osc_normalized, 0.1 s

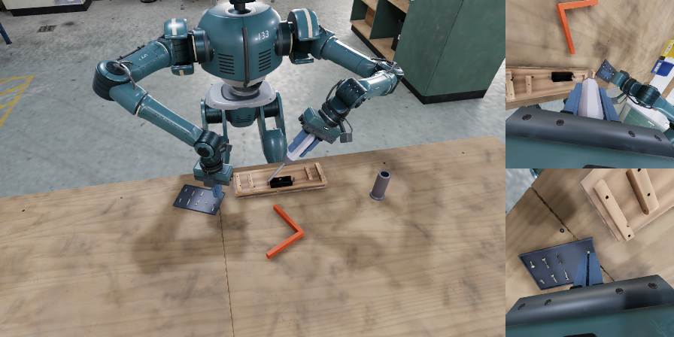R 441 -147 32, 0 3 -100, 42 91 3, 2. L 481 93 215, 0 -60 -80, 0 -80 60, 29. Base. Camera 1138 -128 819, -70 10 -70, 16 99 -2

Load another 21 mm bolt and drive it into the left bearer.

[0.017, 0.045, 0.058, 0.076, 0.019, -0.113, 1.00, 0.000, 0.000, 0.000, 0.000, 0.000, 0.000, 0.99, 0.000, 0.000, 0.000]
